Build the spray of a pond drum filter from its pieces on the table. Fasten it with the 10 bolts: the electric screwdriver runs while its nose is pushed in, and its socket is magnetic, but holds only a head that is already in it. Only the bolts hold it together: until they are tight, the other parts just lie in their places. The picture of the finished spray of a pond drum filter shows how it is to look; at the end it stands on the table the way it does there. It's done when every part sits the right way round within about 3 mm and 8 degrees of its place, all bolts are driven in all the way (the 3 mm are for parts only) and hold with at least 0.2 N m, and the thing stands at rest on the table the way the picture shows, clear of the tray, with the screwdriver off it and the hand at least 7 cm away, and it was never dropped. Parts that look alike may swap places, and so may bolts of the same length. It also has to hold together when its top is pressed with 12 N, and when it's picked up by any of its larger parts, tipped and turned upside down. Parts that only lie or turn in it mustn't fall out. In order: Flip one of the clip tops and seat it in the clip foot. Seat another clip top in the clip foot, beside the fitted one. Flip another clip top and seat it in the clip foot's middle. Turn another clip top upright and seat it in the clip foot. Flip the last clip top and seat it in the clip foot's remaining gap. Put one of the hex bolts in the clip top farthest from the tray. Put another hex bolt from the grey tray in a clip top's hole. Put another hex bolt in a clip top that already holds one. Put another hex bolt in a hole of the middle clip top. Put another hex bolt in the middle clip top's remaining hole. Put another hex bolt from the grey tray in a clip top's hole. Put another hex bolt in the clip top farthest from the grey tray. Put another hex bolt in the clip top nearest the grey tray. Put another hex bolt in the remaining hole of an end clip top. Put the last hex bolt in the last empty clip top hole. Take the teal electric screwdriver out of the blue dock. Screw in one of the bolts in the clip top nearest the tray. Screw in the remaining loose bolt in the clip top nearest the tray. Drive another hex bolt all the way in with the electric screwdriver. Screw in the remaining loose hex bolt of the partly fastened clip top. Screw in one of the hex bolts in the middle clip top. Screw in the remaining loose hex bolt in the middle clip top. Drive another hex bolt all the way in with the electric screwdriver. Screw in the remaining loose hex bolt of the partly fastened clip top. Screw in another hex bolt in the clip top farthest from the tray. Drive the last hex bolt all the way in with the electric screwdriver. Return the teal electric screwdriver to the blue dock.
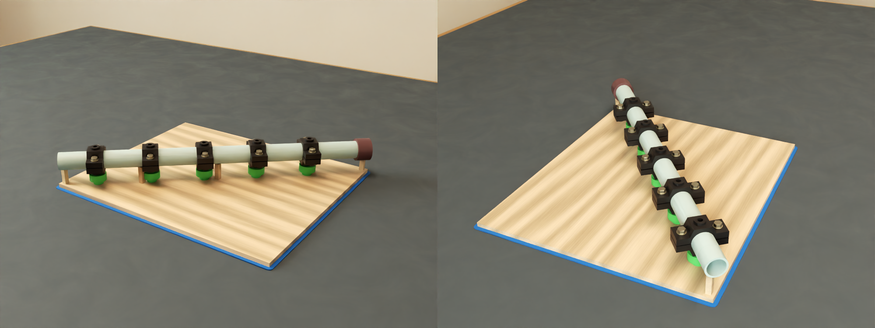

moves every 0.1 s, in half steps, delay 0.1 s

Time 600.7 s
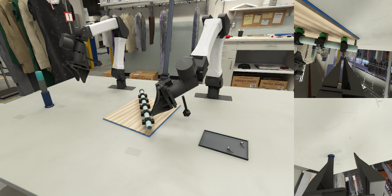C524 R403566464471589465577500436061 L501581384413547487517504401008

L499512503
L499512503
L501512502
L501512502
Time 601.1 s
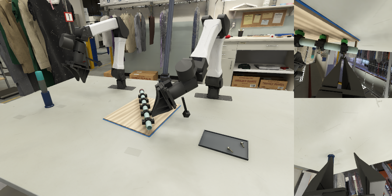C524 R403566464471589465577500436061 L501582384413547487517503401008

L499512503
L499510503
L501510502
L501512502
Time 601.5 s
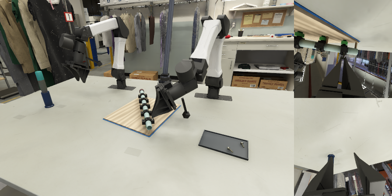C524 R403566464471589465577500436061 L501583385412546487517503401008

hold
hold
hold
hold
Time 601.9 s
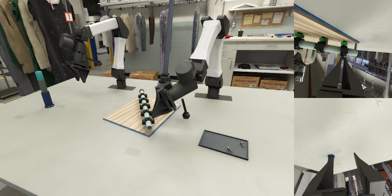C524 R403566464471589465577500436061 L501584385412546487517503401008

hold
hold
hold
hold
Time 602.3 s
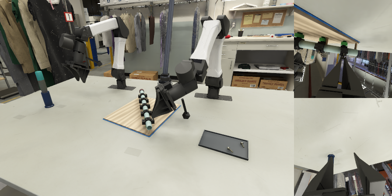C524 R403566464471589465577500436061 L501584384412546487517503401008

hold
hold
hold
hold
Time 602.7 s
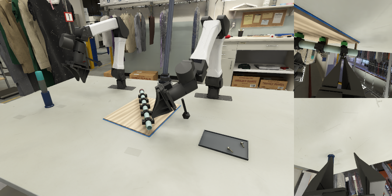C524 R403566464471589465577500436061 L501584385412546487517503401008

hold
hold
hold
hold
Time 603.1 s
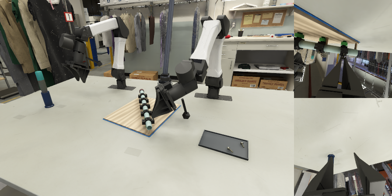C524 R403566464471589465577500436061 L501584385412546487517503401008

hold
hold
hold
hold
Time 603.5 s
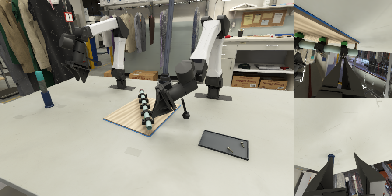C524 R403566464471589465577500436061 L501584385412546487517503401008

hold
hold
hold
hold
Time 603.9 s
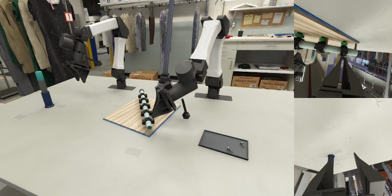C524 R403566464471589465577500436061 L501584385412546487517503401008

hold
hold
hold
hold
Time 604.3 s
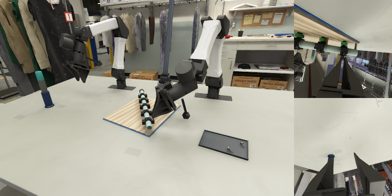C524 R403566464471589465577500436061 L501584385412546487517503401008

hold
L501508502
L499512503
L499512503
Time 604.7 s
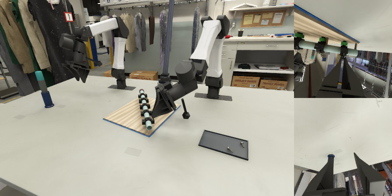C524 R403566464471589465577500436061 L501584384412547487517503401008

L501512502
L499510503502498499514
L501508502502498499504
hold
